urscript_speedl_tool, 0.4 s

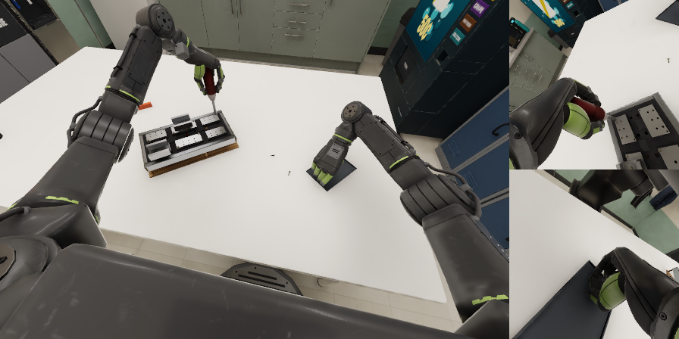R 231 554 333, -7 99 -9, -59 -11 -80, 0, tips 18 40 105, 19 54 107, 6 44 66, -10 41 59, -22 41 53. L -141 379 582, -2 100 -1, -84 -2 -54, 25, tips 14 -22 124, 24 -61 125, 7 -64 125, -10 -43 56, -22 -41 51. Base. Head 12 56. Camera 551, 0 83 56, 100 0 0

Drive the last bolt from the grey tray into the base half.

speedl(in_tool([0.001, 0.003, -0.038, 0.00, 0.00, 0.00]), a=5) # right
rq_move(255) # right
set_thumb([0.001, 0.003, 0.000]) # right
set_index([0.002, -0.003, -0.001]) # right
set_middle([0.000, 0.000, 0.000]) # right
set_ring([0.000, 0.000, 0.000]) # right
set_little([0.000, 0.000, 0.000]) # right
speedl(in_tool([0.000, 0.000, 0.000, 0.00, 0.00, 0.00]), a=5) # left
rq_move(229) # left
set_thumb([0.000, 0.000, 0.000]) # left
set_index([0.000, 0.000, 0.000]) # left
set_middle([0.000, 0.000, 0.000]) # left
set_ring([0.000, 0.000, 0.000]) # left
set_little([0.000, 0.000, 0.000]) # left
set_base([0.000, 0.000, 0.000])
set_head([0.00, 0.00])
